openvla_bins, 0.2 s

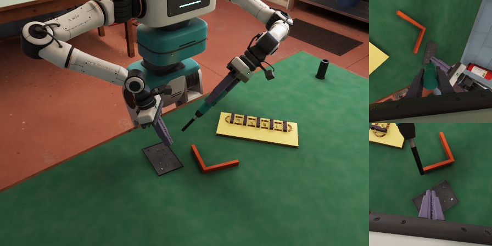R -60 65 1171, 36 75 55, -16 63 -76, 2. L 92 -75 1128, -67 69 26, -40 -5 -91, 35. Base. Camera 854, 1 -78 -63

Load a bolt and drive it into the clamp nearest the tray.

132 121 129 130 101 85 6 128 128 128 128 128 128 48 128 128 128
